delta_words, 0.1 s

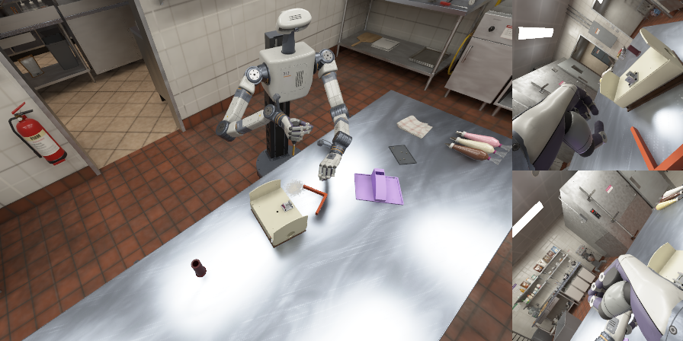R 183 693 830, 95 -2 -32, -32 -4 -95, 0, tips 15 31 122, 21 39 121, 5 36 120, -10 39 74, -22 37 72. L 256 926 726, -13 79 -60, 62 54 57, 4, tips 18 -33 107, 18 -60 108, 7 -44 74, -10 -40 66, -21 -39 60. Base. Camera 1075, -5 75 66, 100 7 0

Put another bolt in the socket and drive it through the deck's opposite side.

R left 2 near 1 tipaway 0t503516495i495487492m499496497r500501492l500502488 L left 1 down 1 near 1 tipaway 0 close 1t500499500i501501500m500500500r500500500l500500500 B497507500
